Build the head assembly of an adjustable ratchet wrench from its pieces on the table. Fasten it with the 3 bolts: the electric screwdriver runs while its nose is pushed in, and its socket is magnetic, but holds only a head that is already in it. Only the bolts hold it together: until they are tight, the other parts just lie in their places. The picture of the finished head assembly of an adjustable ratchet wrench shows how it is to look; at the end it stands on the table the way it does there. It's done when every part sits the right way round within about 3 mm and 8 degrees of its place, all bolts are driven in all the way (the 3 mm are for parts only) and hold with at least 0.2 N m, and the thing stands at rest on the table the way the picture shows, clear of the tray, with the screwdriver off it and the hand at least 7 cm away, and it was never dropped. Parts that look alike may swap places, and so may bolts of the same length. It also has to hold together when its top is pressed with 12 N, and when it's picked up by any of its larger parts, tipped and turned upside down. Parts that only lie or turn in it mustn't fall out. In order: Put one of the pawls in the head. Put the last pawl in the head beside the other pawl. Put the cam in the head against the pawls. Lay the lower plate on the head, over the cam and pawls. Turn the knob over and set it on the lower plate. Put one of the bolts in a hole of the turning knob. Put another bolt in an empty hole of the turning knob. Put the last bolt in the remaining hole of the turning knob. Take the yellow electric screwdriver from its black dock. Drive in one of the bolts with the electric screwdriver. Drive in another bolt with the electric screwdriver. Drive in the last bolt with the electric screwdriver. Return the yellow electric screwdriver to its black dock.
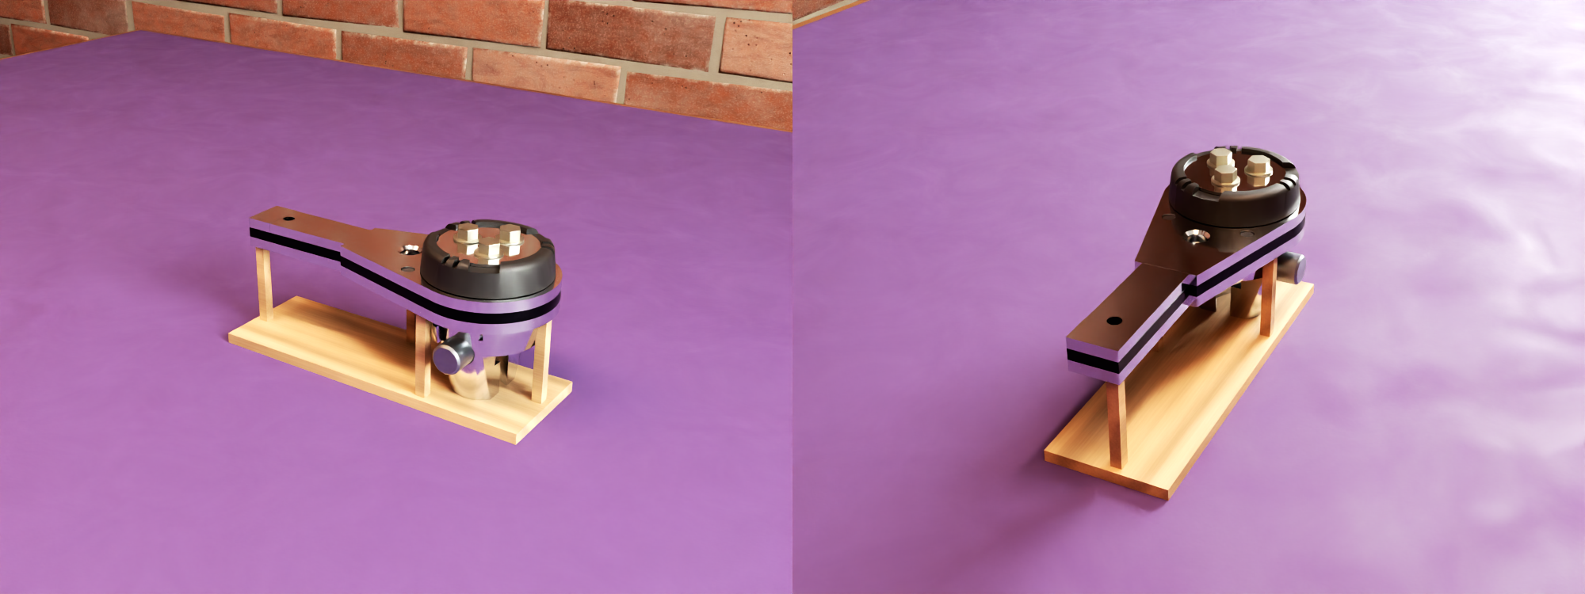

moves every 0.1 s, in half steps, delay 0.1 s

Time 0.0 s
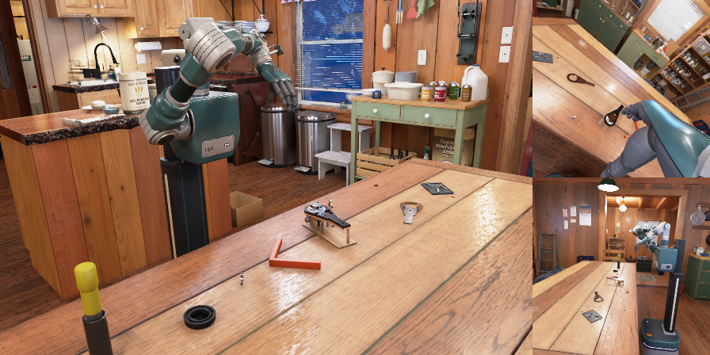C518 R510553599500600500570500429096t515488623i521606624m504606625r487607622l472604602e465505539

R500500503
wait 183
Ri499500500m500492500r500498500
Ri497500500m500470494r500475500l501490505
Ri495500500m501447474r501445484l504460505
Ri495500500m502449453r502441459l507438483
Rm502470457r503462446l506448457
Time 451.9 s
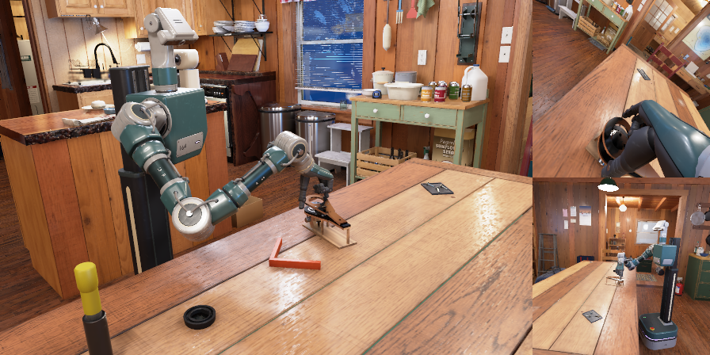C518 R532618557501600507576495564064t515493624i515600625m506544574r490540566l478539560e450608506

R507496504499508499500
R506498506499508499500
R503498503
hold
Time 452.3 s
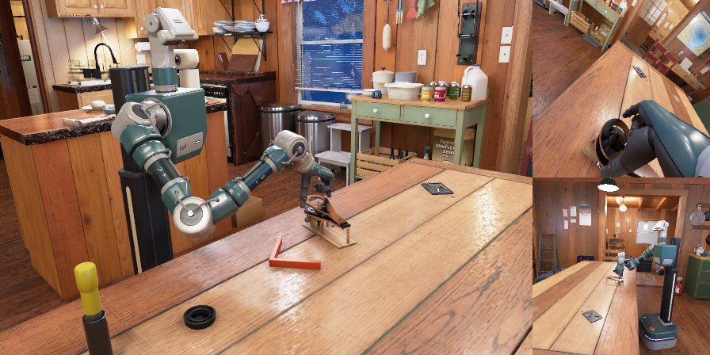C518 R533617558501600506580495560064t515493624i515600625m506544574r490540566l478539560e450609506

hold
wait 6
R500500503499500501500
Rt500505500i500494500
hold
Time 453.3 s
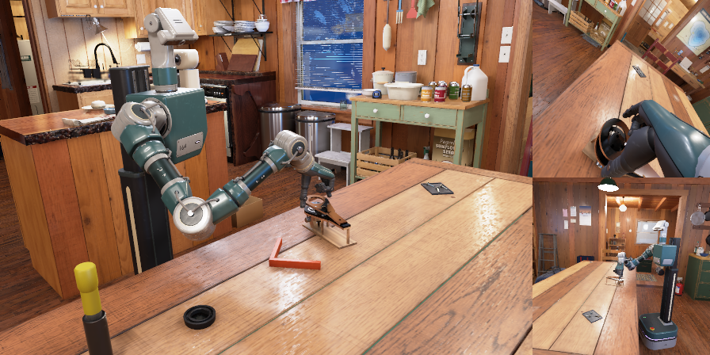C518 R533617557501600506580496560064t515493624i515600625m506544574r490540566l478539560e451608506

Ri500495500
Rt500504500i500495500
Rt500504500i500494500
Rt500504500
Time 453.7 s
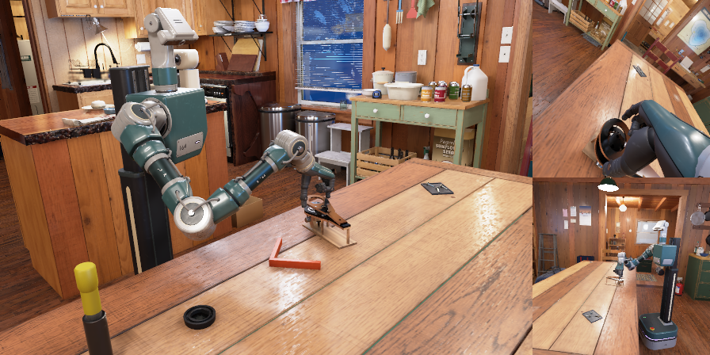C518 R533617557501600506580496560053t515500625i515592625m506544574r490540566l478539560e451608506

Rt500504500i500495500
Rt500499500i500494500
Rt499502500i500497500
Rt500507500i501493500m500500498r500500498l501500499
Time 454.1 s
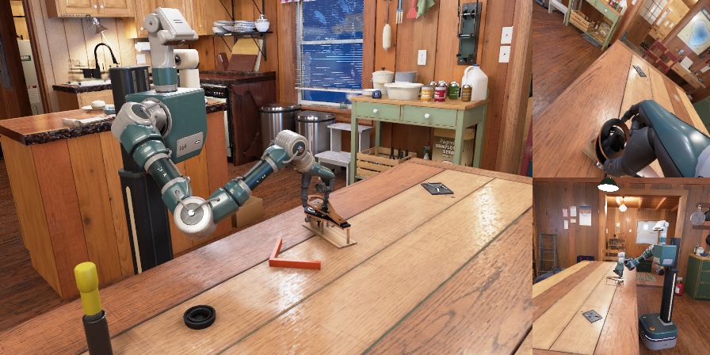C518 R533617557501600506580496560050t515501624i515587625m506544574r490540566l478539560e451608506

Rt501513500i501490500m500500497r500500497l501500497
Rm500500497
Rt500514500i500488500m500500497r500500497l501500497
Rt500513500m500500497r500500497l501500498
Rm500500497l500500498
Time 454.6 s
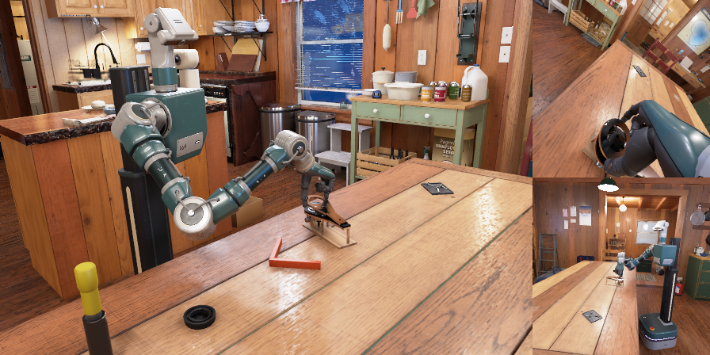C518 R533617557501600506580496560048t515503624i515587625m506544570r490540562l479539556e451608506

Rm500500497r500500497l500500498
Rm500500497l500500498
Rm500500497r500501497l500501498
Rm500500497l500501498
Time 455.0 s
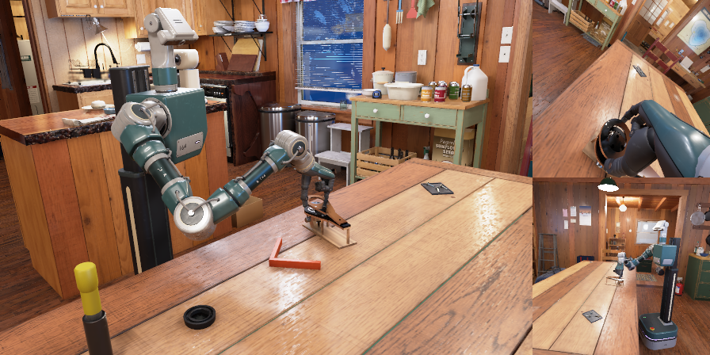C518 R533617557501600506580496560048t515503624i515587625m506544566r490540559l479539554e451608506

Rm500500497r500501498
Rm500501498r500501499l500501499
Rr500501499l500501499
Rr500501499
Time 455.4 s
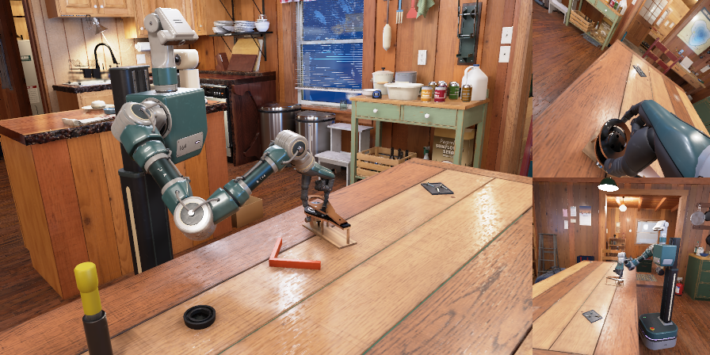C518 R533617557501600506580496560048t515503624i515587625m506545563r490542556l478542551e451608506

Ri501488500r500501499l500501499
Rr500502499
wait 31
Rt500509500i500491500
Rt500502500i500498500
Rt500499500i500501500
Rt500499500i500501500
Rt500498500i500502500
Rt500498500i500502500
Rt500494500i500508500m500499502r500499502l500499501
Rt500496500m500499506r500498504l500498504
Rt500499500m500498507r500497505l501497504
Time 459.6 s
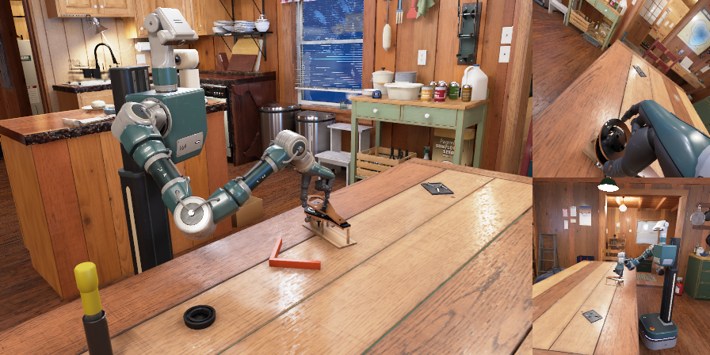C518 R533617557501600506580496560057t515497624i514594625m506544564r490543557l478541551e451608506

Rm500499507r500499506l501499505
Ri501500500m500500505
R499502501m500501504r500500503l500500503
Rr500500502l500499502
